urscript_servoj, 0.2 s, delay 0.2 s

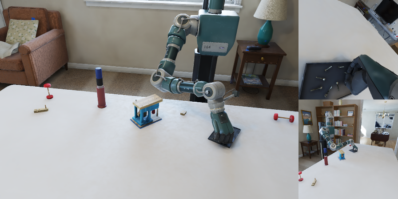R joints 46 15 -51 88 35 -77 23, 581 50 0, -11 -1 -99, 88 46 -10, 0, tips 18 40 106, 19 53 108, 7 43 72, -10 40 64, -21 40 58. Torso joints 611. Base. Camera 1398 -150 662, -85 -12 -51, -15 99 1
servoj([0.7951, 0.2670, -0.8884, 1.5344, 0.6039, -1.3385, 0.4068])
rq_move(255)
set_thumb([0.018, 0.040, 0.106])
set_index([0.019, 0.053, 0.108])
set_middle([0.007, 0.043, 0.072])
set_ring([-0.010, 0.040, 0.064])
set_little([-0.021, 0.040, 0.058])
set_torso([0.611])
set_base([0.000, 0.000, 0.0000])

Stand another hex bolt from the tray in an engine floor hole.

servoj([0.7944, 0.2651, -0.8898, 1.5293, 0.6020, -1.3357, 0.4056])
set_thumb([0.018, 0.041, 0.106])
set_index([0.019, 0.052, 0.107])
set_middle([0.007, 0.043, 0.070])
set_ring([-0.010, 0.041, 0.062])
set_little([-0.021, 0.039, 0.056])
